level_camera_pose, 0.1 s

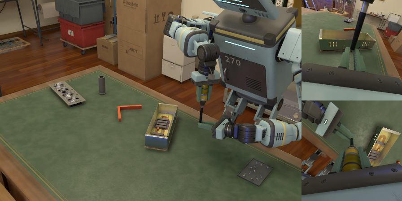R 240 669 1250, 0 100 0, -95 0 -30, 33. L 247 803 1247, -81 18 57, 57 0 82, 12. Base. Camera 918, 1 48 88, 100 -2 0
R560667562500600500405500470033 L562701562419518557557500582012 B500500500

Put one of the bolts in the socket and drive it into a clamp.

R560666562500600500405500470000
